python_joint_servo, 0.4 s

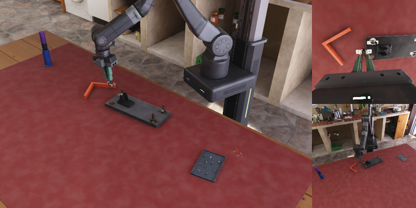R joints 13 49 72 6 64 -45, 588 -163 121, -6 12 -99, -49 86 13, 12. Torso joints 438. Base. Camera 1079 1170 971, -40 -70 -59, -87 50 0
arm.servo_j([0.222, 0.852, 1.263, 0.110, 1.116, -0.787])
arm.gripper.move(0.012)
torso.move(0.438)
base.move(0.000, 0.000, 0.000)

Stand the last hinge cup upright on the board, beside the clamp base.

arm.servo_j([0.121, 0.890, 1.214, 0.158, 1.135, -0.657])
arm.gripper.move(0.000)
